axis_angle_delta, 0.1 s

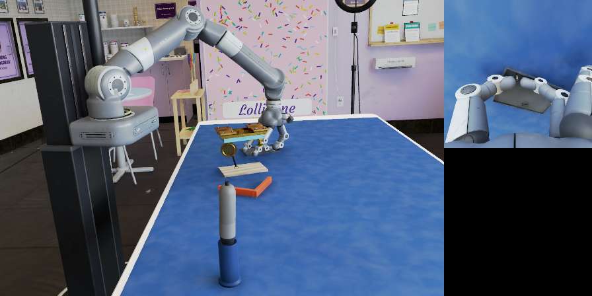R 538 392 9, -4 -4 -100, -62 -78 6, 8, tips 0 -16 158, 30 122 159, 0 14 160, -30 123 158. Base. Camera 780 -1210 504, -26 92 -28, 96 26 -6

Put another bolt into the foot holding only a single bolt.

gripper: 0.0; thumb: 0.0 0.5 0.0; index: 0.0 0.4 -0.4; middle: 0.0 -0.5 0.0; ring: 0.0 0.1 -0.1
base: 0.0 0.0 0.0
